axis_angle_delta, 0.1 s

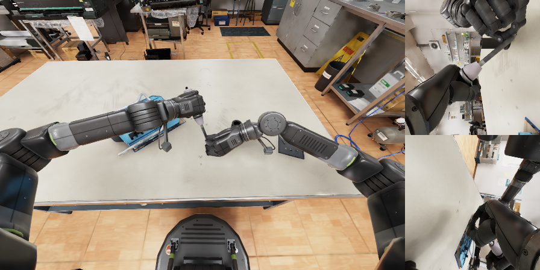R 429 -16 821, 49 63 -60, -79 62 0, 0, tips 20 43 106, 20 50 107, 7 45 63, -10 43 56, -22 42 51. L 551 24 895, 80 -12 -58, -2 97 -24, 0, tips 35 -61 104, 19 -35 71, 5 -34 71, -9 -30 68, -21 -28 66. Base. Camera 157 1 1252, 59 1 -81, 1 -100 0

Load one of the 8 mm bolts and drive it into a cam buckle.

right position: 0.3 0.1 0.3; rotation: 0.43 -0.86 -0.25 0.3; thumb: 0.0 1.7 -1.2; index: 0.4 -1.6 -1.2; ring: 0.0 0.0 0.0; little: 0.0 0.0 0.0
left position: -0.3 -0.2 -0.1; rotation: -0.47 -0.17 0.87 0.3; thumb: -0.1 -0.4 -0.2; index: 0.1 -1.1 -1.5; middle: 0.0 -1.0 -1.8; ring: -0.1 -1.2 -2.0; little: -0.2 -1.2 -2.1
base: 0.0 0.0 0.0
